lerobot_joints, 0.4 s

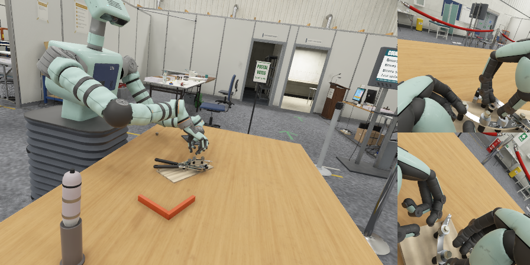R joints 72 30 -65 90 61 -98 108, 575 -32 68, 0 0 -100, 100 -7 0, 14, tips 13 26 104, 20 52 105, 5 53 105. L joints 38 12 -9 76 87 -67 30, 574 17 55, -22 -84 -50, -97 26 0, 5, tips 15 -27 90, 15 -52 92, 5 -36 62. Torso joints 206. Base. Camera 739 -944 449, -16 94 -30, 97 21 14
{"right_j1.pos": 72.1, "right_j2.pos": 29.9, "right_j3.pos": -65.0, "right_j4.pos": 90.1, "right_j5.pos": 61.4, "right_j6.pos": -98.1, "right_j7.pos": 107.7, "right_grip.pos": 17, "right_thumb_x.pos": 12.9, "right_thumb_y.pos": 25.9, "right_thumb_z.pos": 104.2, "right_index_x.pos": 19.6, "right_index_y.pos": 52.2, "right_index_z.pos": 104.9, "right_middle_x.pos": 5.4, "right_middle_y.pos": 52.8, "right_middle_z.pos": 105.1, "left_j1.pos": 38.3, "left_j2.pos": 11.5, "left_j3.pos": -9.0, "left_j4.pos": 75.5, "left_j5.pos": 87.2, "left_j6.pos": -66.6, "left_j7.pos": 30.0, "left_grip.pos": 6, "left_thumb_x.pos": 14.7, "left_thumb_y.pos": -27.0, "left_thumb_z.pos": 90.2, "left_index_x.pos": 15.0, "left_index_y.pos": -52.1, "left_index_z.pos": 91.7, "left_middle_x.pos": 5.3, "left_middle_y.pos": -36.5, "left_middle_z.pos": 62.4, "t1.pos": 206.2, "forward.pos": 0.0, "left.pos": 0.0, "turn_left.pos": 0.0}

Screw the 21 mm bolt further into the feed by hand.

{"right_j1.pos": 70.4, "right_j2.pos": 36.4, "right_j3.pos": -64.8, "right_j4.pos": 94.3, "right_j5.pos": 60.2, "right_j6.pos": -83.2, "right_j7.pos": 86.9, "right_grip.pos": 18, "right_thumb_x.pos": 12.9, "right_thumb_y.pos": 26.1, "right_thumb_z.pos": 104.3, "right_index_x.pos": 19.6, "right_index_y.pos": 51.6, "right_index_z.pos": 105.0, "right_middle_x.pos": 5.4, "right_middle_y.pos": 52.7, "right_middle_z.pos": 105.4, "left_j1.pos": 38.3, "left_j2.pos": 11.5, "left_j3.pos": -9.0, "left_j4.pos": 75.5, "left_j5.pos": 87.2, "left_j6.pos": -66.6, "left_j7.pos": 30.0, "left_grip.pos": 5, "left_thumb_x.pos": 14.9, "left_thumb_y.pos": -27.5, "left_thumb_z.pos": 90.3, "left_index_x.pos": 15.0, "left_index_y.pos": -52.2, "left_index_z.pos": 91.7, "left_middle_x.pos": 5.3, "left_middle_y.pos": -36.6, "left_middle_z.pos": 62.0, "t1.pos": 206.2, "forward.pos": 0.0, "left.pos": -0.1, "turn_left.pos": 0.0}
